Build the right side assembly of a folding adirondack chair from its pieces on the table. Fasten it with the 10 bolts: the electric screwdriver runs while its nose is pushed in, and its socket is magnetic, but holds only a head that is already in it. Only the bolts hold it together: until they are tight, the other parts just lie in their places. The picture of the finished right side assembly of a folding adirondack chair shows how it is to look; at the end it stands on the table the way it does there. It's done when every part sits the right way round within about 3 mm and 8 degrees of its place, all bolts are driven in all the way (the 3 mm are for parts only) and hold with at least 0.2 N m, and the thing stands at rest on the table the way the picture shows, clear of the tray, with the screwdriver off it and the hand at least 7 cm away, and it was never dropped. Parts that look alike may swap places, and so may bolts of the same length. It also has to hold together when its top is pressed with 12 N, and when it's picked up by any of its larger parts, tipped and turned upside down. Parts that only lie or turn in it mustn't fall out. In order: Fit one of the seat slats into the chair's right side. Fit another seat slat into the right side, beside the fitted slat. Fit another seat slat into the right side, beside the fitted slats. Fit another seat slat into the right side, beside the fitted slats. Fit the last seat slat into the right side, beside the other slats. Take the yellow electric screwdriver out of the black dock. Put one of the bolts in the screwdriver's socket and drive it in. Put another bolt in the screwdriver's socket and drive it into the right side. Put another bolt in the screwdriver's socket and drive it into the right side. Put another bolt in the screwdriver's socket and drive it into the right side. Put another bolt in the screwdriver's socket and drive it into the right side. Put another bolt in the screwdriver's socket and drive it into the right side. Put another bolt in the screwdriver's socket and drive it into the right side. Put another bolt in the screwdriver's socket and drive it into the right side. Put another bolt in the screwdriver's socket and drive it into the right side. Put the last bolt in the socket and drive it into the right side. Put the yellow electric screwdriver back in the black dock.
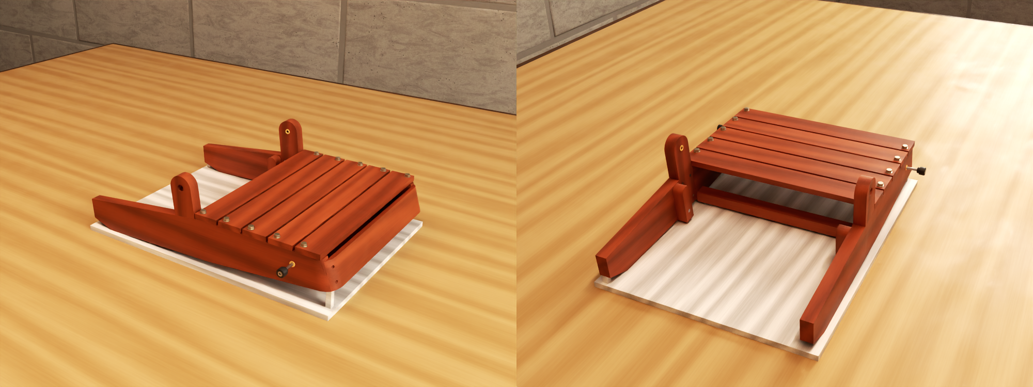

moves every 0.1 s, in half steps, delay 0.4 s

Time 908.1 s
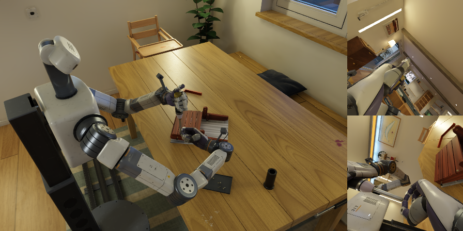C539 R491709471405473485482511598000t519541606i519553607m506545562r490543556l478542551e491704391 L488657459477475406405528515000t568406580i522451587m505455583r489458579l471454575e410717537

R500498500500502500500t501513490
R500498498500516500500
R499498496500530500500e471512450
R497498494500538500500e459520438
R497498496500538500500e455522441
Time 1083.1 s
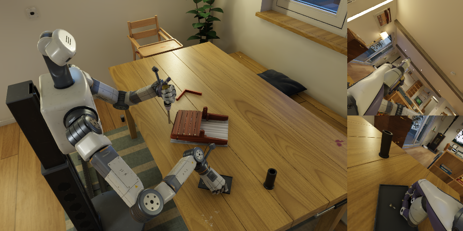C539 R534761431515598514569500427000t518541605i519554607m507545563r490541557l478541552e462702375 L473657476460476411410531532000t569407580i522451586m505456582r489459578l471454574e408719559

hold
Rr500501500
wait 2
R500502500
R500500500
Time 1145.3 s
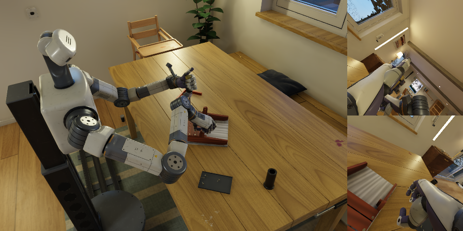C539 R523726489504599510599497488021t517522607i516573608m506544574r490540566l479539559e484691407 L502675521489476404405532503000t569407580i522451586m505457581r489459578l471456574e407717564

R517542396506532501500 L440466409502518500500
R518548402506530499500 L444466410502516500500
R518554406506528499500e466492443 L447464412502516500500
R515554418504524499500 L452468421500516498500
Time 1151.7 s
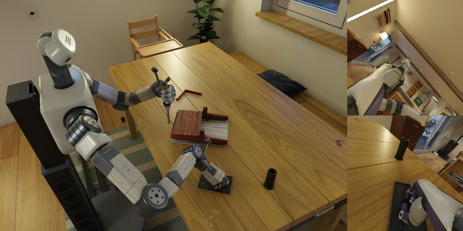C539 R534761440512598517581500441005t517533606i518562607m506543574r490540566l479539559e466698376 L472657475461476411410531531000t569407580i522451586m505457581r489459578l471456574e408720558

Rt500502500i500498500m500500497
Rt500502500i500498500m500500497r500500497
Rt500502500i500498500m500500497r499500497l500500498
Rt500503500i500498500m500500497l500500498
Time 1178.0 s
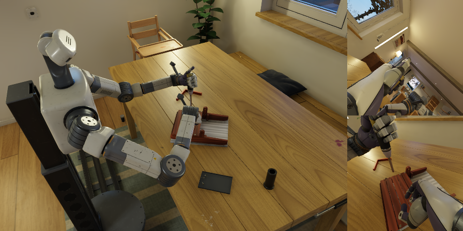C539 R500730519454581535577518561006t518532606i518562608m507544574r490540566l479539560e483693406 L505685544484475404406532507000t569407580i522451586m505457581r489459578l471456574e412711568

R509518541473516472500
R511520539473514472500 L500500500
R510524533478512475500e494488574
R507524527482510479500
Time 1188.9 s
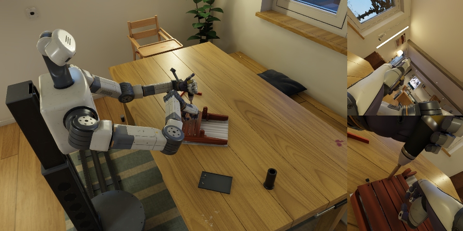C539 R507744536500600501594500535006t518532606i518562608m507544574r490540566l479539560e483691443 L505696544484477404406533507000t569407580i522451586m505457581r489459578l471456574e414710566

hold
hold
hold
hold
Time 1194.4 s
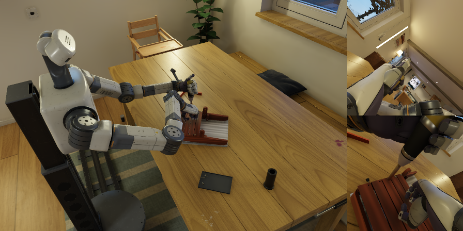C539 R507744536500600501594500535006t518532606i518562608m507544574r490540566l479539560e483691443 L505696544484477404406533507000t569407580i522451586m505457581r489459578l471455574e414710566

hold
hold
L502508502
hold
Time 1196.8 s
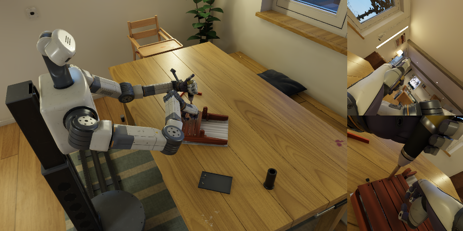C539 R507744536500600501594500535006t518532606i518562608m507544574r490540566l479539560e483691443 L505696544484477404406533507000t569407580i522451586m505457581r489459578l471455574e414710566

hold
hold
hold
hold
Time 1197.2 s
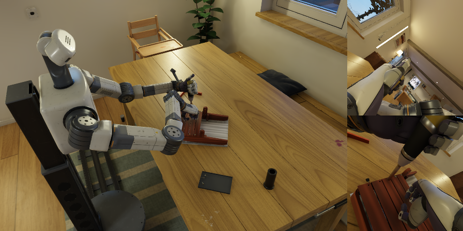C539 R507744536500600501594500535006t518532606i518562608m507544574r490540566l479539560e483691443 L505696544484477404406533508000t569407580i522451586m505457581r489459578l471455574e414710566

hold
hold
hold
hold
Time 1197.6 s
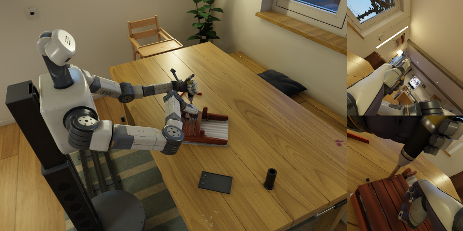C539 R507744536500600501594500535006t518532606i518562608m507544574r490540566l479539560e483691443 L505696544484477404406533508000t569407580i522451586m505457581r489459578l471455574e414710566

hold
hold
hold
hold
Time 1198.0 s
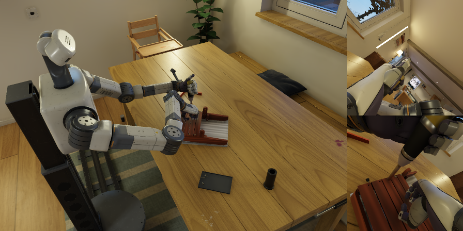C539 R507744536500600501594500535006t518532606i518562608m507544574r490540566l479539560e483691443 L505696544484477404406533508000t569407580i522451586m505457581r489459578l471455574e414710566

hold
hold
hold
hold
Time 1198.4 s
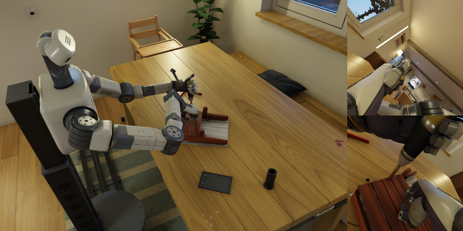C539 R507744536500600501594500535006t518532606i518562608m507544574r490540566l479539560e483691443 L505696544484477404406533508000t569407580i522451586m505457581r489459578l471455574e414710566

hold
hold
hold
hold
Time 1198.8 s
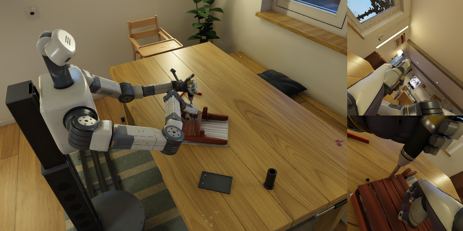C539 R507744536500600501594500535006t518532606i518562608m507544574r490540566l479539560e483691443 L505696544484477404406533507000t569407580i522451586m505457581r489459578l471455574e414710566

hold
hold
hold
hold
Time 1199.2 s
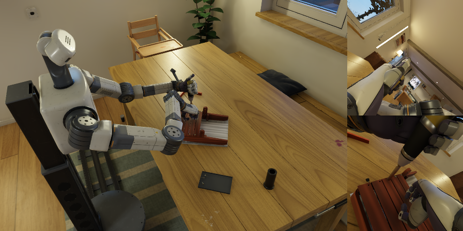C539 R507744536500600501594500535006t518532606i518562608m507544574r490540566l479539560e483691443 L505696544484477404406533507000t569407580i522451586m505457581r489459578l471455574e414710566

hold
hold
hold
hold
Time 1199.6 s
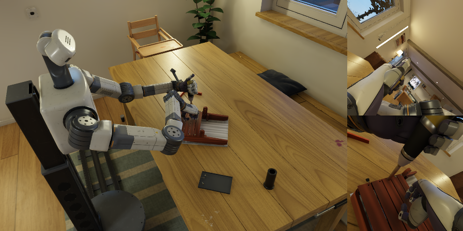C539 R507744536500600501594500535006t518532606i518562608m507544574r490540566l479539560e483691443 L505696544484477404406533507000t569407580i522451586m505457581r489459578l471455574e414710566

hold
hold
hold
hold
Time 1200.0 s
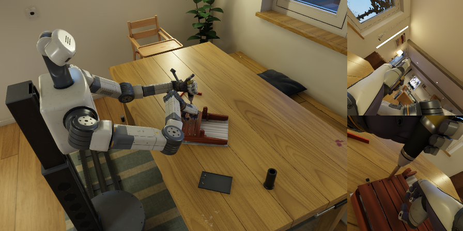C539 R507744536500600501594500535006t518532606i518562608m507544574r490540566l479539560e483691443 L505696544484477404406533508000t569407580i522451586m505457581r489459578l471455574e414710566

hold
hold
hold
hold
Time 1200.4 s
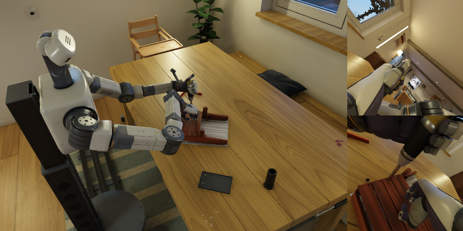C539 R507744536500600501594500535006t518532606i518562608m507544574r490540566l479539560e483691443 L505696544484477404406533507000t569407580i522451586m505457581r489459578l471455574e414710566

hold
hold
hold
hold
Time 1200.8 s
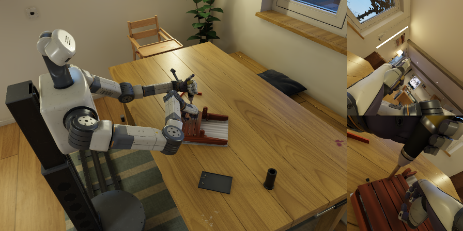C539 R507744536500600501594500535006t518532606i518562608m507544574r490540566l479539560e483691443 L505696544484477404406533507000t569407580i522451586m505457581r489459578l471455574e414710566

hold
hold
hold
hold
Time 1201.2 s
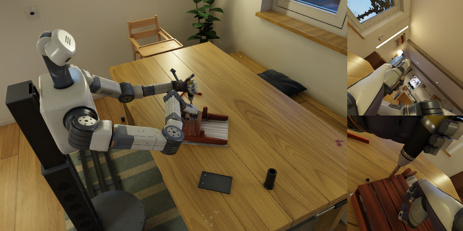C539 R507744536500600501594500535006t518532606i518562608m507544574r490540566l479539560e483691443 L505696544484477404406533508000t569407580i522451586m505457581r489459578l471455574e414710566

hold
hold
hold
hold
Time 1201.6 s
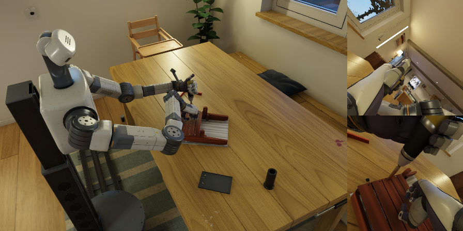C539 R507744536500600501594500535006t518532606i518562608m507544574r490540566l479539560e483691443 L505696544484477404406533508000t569407580i522451586m505457581r489459578l471455574e414710566

hold
hold
R502500502 L502508502
R502496502 L502506502
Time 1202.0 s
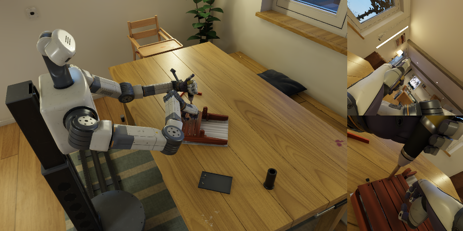C539 R507744536500600501594500535006t518532606i518562608m507544574r490540566l479539560e483691443 L505696544484477404406533507000t569407580i522451586m505457581r489459578l471455574e414710566

R502492502 L502500502
R500486502 L502490502
R500480500 L502482502
R500482500 L500470502
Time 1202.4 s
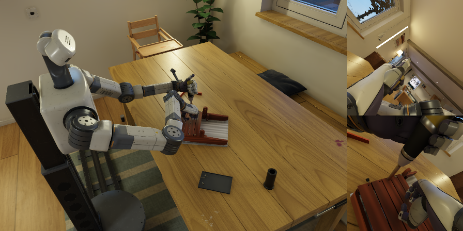C539 R507744536500600501594500535006t518532606i518562608m507544574r490540566l479539560e483691443 L505696544484477404406533507000t569407580i522451586m505457581r489459578l471455574e414710566

R500486498 L498458502
L498456500
L500460500
L500464500e496494513
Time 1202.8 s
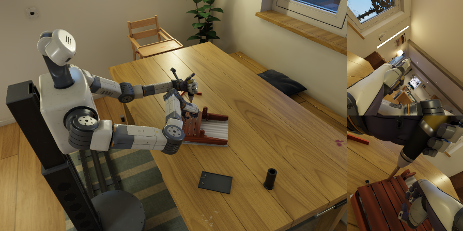C539 R507741536500600501594500535006t518532606i518562608m507544574r490540566l479539560e483690443 L505695544485477404406532507000t569407580i522451586m505457581r489459578l471455574e414710566

L500470500
L498480500
L498488500
L500494500
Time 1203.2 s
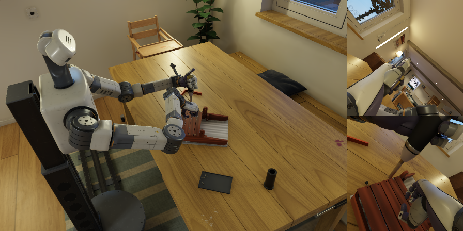C539 R507739536500600501594500535006t518532606i518562608m507544574r490540566l479539560e483689442 L505687544485476404406532507000t569407580i522451586m505457581r489459578l471456574e413710567

hold
L500498500
hold
hold
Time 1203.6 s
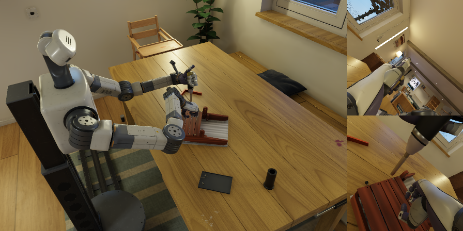C539 R507739536500600501594500535006t518532606i518562608m507544574r490540566l479539560e483689442 L505683545485476404406532507000t569407580i522451586m505457581r489459578l471456574e412709569

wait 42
Rt500499500i500501500
R497500494500498500500t499490501i499510499
R492500487500496500500
R485502470500490500500t499492501i499508500
R478504451500482500500t500497499
R470506432500476500500t500499499e514498416
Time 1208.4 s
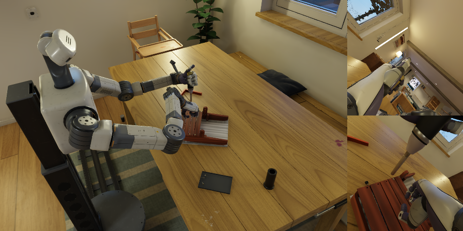C539 R507739536500600501594500535007t518531606i518563608m507544574r490540566l479539560e483689442 L505683545485476404406532507000t569407580i522451586m505457581r489459578l471456574e412709569

R462506417500470500500
R458506408500466500500
R455510402500464500500
R455510400498466502500
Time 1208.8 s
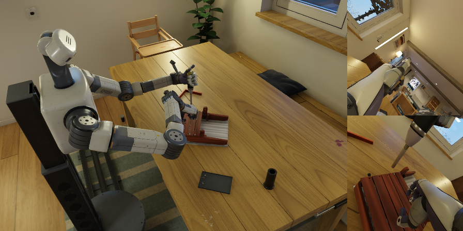C539 R504740529500600501590499543022t517521607i517573608m507544574r490540566l479539560e485690436 L505683545485476404406532507000t569407580i522451586m505457581r489459578l471456574e412709569

R455510402498466502500e485480385
R460508409500468502500
R467506422500472500500
R474504442500480500500
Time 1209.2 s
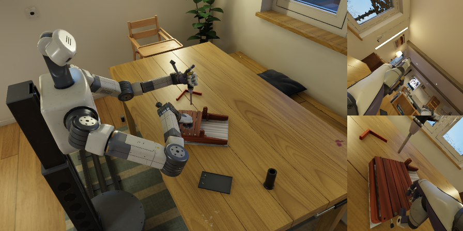C539 R495742510501600501578499563022t517521606i517573608m507544574r490540566l479539560e486689414 L505683545485476404406532507000t569407580i522451586m505457581r489459578l471456574e412710569

R483502462500486502500
R490500479500492502500
hold
hold
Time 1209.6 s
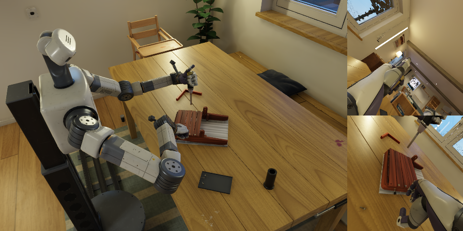C539 R488743493501600501563499577022t517521606i517573608m507544574r490540566l479539560e482685393 L505683544485476404406532507000t569407580i522451586m505457581r489459578l471456574e412709569

hold
hold
hold
hold
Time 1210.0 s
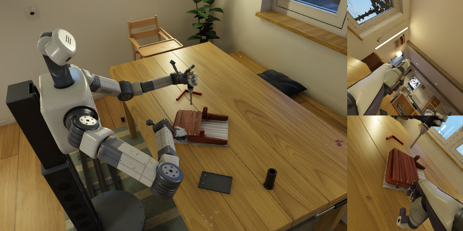C539 R486743490500600501559499580022t517521606i517573608m507544574r490540566l479539560e480684387 L505683545485476404406532507000t569407580i522451586m505457581r489459578l471456574e412709569

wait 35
R498498500
R492492503500496500500
R481486509500492502500
R466482516503486506500
R451488522503480508500
R442498528506476509500
R440514528506474509500e508508521
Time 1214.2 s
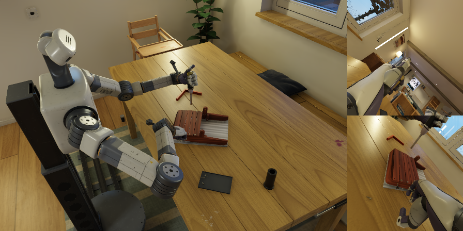C539 R485742490500600501558499581022t517521606i517573608m507544574r490540566l479539560e480684387 L505683545485476404406532507000t569407580i522451586m505457581r489459578l471456574e412709569

R445528523503478508500
R457534520503482506500
R474530513503490504500
R487520506502494502500
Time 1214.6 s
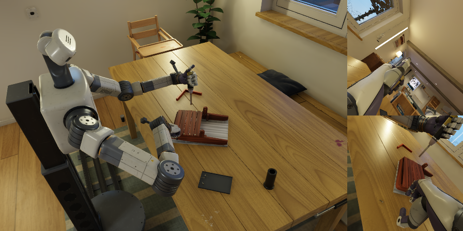C539 R475741495494600503547500589022t517521606i517573608m507544574r490540566l479539560e481684389 L505683545485476404406532507000t569407580i522451586m505457581r489459578l471456574e412709569

hold
R498502500
hold
hold
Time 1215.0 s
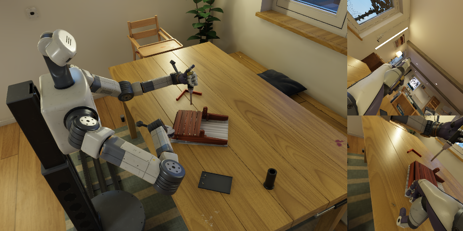C539 R468747498491599504537500593022t517521606i517573608m507544574r490540566l479539560e482687393 L505683545485476404406532507000t569407580i522451586m505457581r489459578l471456574e412710569

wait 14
R500502500t501508500i501492500
R498508500500502500500t500505500i500497499
R494520503500506500500t500509498i501491497m500500498r500501498l500501498
R490538504500510500500t501514494i503487493m500500497r500500497l501500497
R489550504500512500500t502517493i503484492m500500497r500500497l501500497
R490550504500510500500t502514495i502488495m500500497r500500497l501501497
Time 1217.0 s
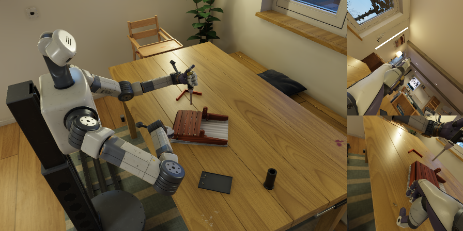C539 R468747498491599504536499593020t517523606i517571608m507544574r490540566l479539560e481688393 L505683545485476404406532507000t569407580i522451586m505457581r489459578l471456574e412710569

R492540501500508500500t501509497i501493499m500500497r500500497l501500497
R496530499t500505499i500495501m500500497r500500497l500500498
R498520498t499491503i498507505m499500500r500500499
R498512500t499490504i498508505m499500506r500500505l499501504
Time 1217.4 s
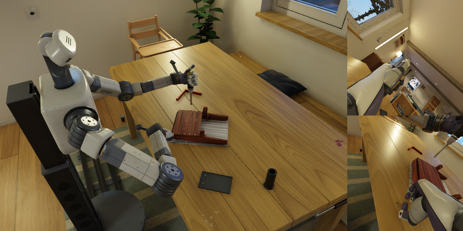C539 R466754499491599505541500591000t518538602i520556602m507544571r490540563l479539557e479693394 L505683545485476404406532507000t569407580i522451586m505457581r489459578l471456574e412710569

R498508502m500500506
R500506502m500499503r500501504l500500503
R500506500m500500501r500500502l500499502
hold
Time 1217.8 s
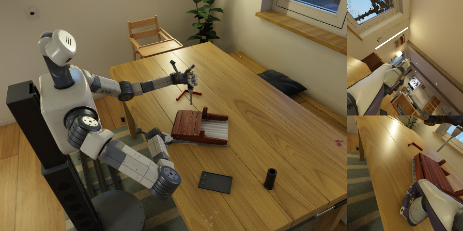C539 R465761499491599505545500590000t518541603i519554604m506544568r490540560l479539555e477698395 L505683545485476404406532507000t569407580i522451586m505457581r489459578l471456574e412710569

hold
hold
hold
hold
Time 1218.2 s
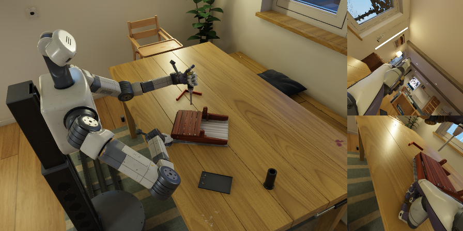C539 R465762500491599505544499590005t517532606i518561607m506543574r490540566l479539559e477698395 L505683545485476404406532507000t569407580i522451586m505457581r489459578l471456574e412710569

Rt500499501i500501501
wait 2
R500506500
Rt500500501i500500501
Rt500501500i500499500
Rt500504499i500497499m500500498r500501498l501500498
Rt501506498i501494498m500500497r500500497
Rm500500497l501501497
Rt500504499m500500497r500500497
Rt500503499i500497499m500500497r500500497l501500497
Rm500500497r500500497l500500498
Rt500503500i500498500m500500497r500500497l500500498
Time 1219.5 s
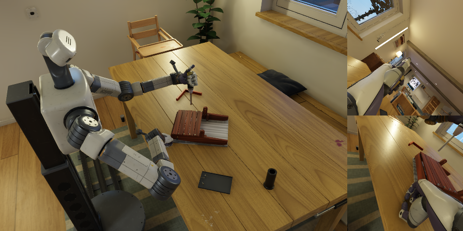C539 R465762500491599505545499590000t518536605i519558606m506543572r490540564l479539558e477698395 L505683545485476404406532507000t569407580i522451586m505457581r489459578l471456574e412710569

Rt500501501i500499501m500500497r500500497l500500498
Rt500502500i500498500m500500497l500501498
Rt500503500i500497500r499501498
Rt500503499i501496499m500501498l500501499
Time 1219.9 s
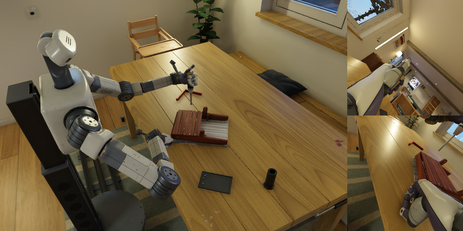C539 R465762500491599505545499590000t518540603i519554605m506543568r491540561l479540555e477699395 L505683545485476404406532507000t569407580i522451586m505457581r489459578l471456574e412710569

Rl500501499
Rt500504498r500501499l500501499
R498504498m500501499l500501499
Rr500501499
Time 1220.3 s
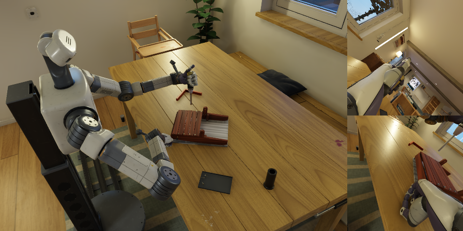C539 R465762500491599505544499590000t518540605i519554606m506544565r490541558l479541553e477699395 L505683545485476404406532507000t569407580i522451586m505457581r489459578l471456574e412710569

Rr500501499
hold
R498502498r500501499
R498500498
R500494498i500496498e504490501
